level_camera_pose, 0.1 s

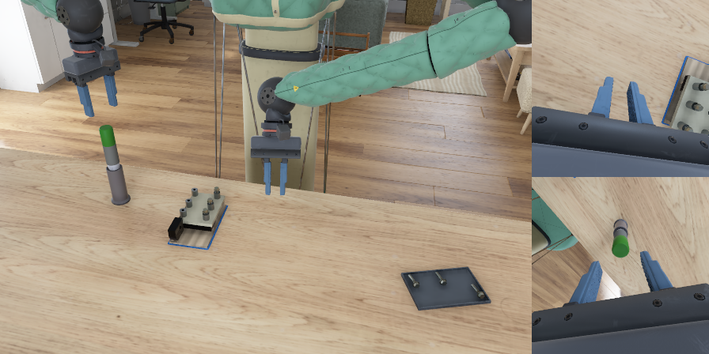R -374 456 978, 0 100 0, -56 0 -83, 56. L 20 619 878, -2 89 -45, -100 2 7, 22. Base. Camera 721, 0 55 83, 100 0 0
R406614494500600500444500417056 L505655469498589455400502507022 B500500500

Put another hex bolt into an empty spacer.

R407614494500600500444500417056 L516654462500595469400502505022
